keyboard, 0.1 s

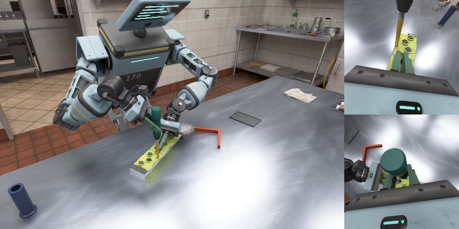R -53 406 625, 71 70 -4, -6 0 -100, 29. L -55 537 673, -35 45 -82, -92 0 40, 7. Base. Camera 601, 0 49 87, 100 0 0

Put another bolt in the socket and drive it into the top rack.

R> d1 x29
